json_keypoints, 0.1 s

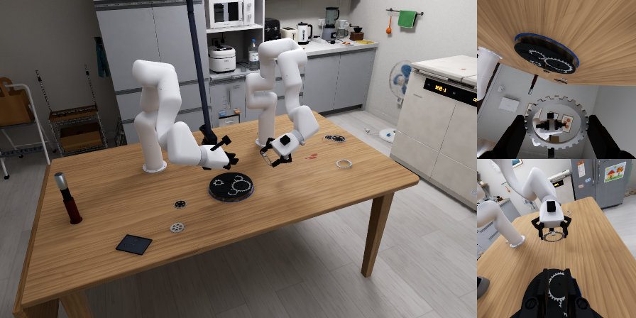R 498 -50 225, -24 88 -42, 94 10 -31, 22. L 437 157 147, 10 -92 -38, 92 23 -32, 82. Camera 1560 -420 902, -80 30 -52, 37 93 -3
{"right": {"points": [526.0, -154.7, 275.2, 478.1, -51.8, 231.0, 517.3, -47.5, 218.1]}, "left": {"points": [425.2, 267.4, 192.8, 484.2, 169.0, 130.8, 390.1, 145.3, 163.0]}}

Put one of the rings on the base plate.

{"right": {"points": [526.0, -154.6, 275.4, 478.1, -51.7, 231.2, 517.3, -47.3, 218.3]}, "left": {"points": [423.9, 254.2, 187.3, 477.0, 151.3, 130.5, 398.4, 128.1, 178.0]}}
